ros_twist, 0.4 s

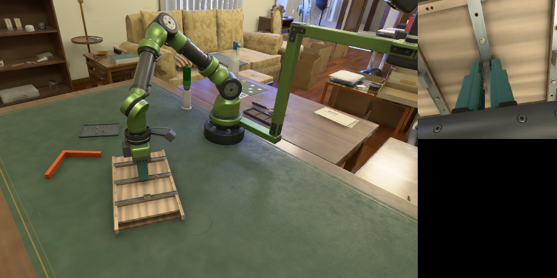R 423 66 813, -2 0 -100, 43 90 0, 14. Camera 721 629 1331, -60 -60 -53, -73 69 5

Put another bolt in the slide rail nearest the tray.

twist: {linear: {x: 0.001, y: -0.049, z: 0.057}, angular: {x: 0.06, y: 0.13, z: 0.17}}
gripper: {position: 0.014}
